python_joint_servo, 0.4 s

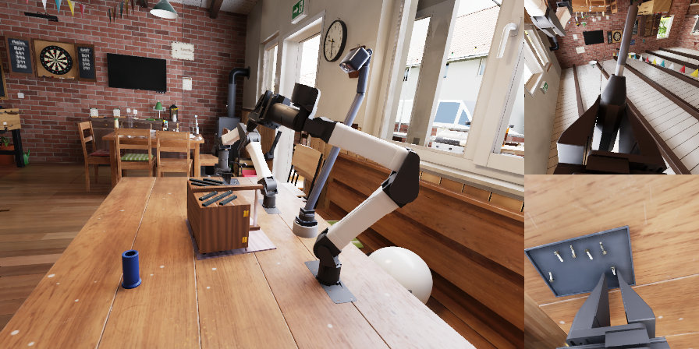R joints -65 37 79 63 90 -61, 200 -686 16, 1 -1 -100, 7 100 -1, 19. L joints 36 -38 112 4 59 -9, 254 54 442, 36 -91 18, 88 40 26, 34. Camera 474 923 483, -28 -93 -24, -96 27 7
right.servo_j([-1.129, 0.651, 1.378, 1.097, 1.571, -1.058])
right.gripper.move(0.019)
left.servo_j([0.636, -0.666, 1.955, 0.074, 1.024, -0.160])
left.gripper.move(0.034)

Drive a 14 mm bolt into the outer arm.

right.servo_j([-1.129, 0.653, 1.378, 1.103, 1.568, -1.057])
right.gripper.move(0.004)
left.gripper.move(0.023)
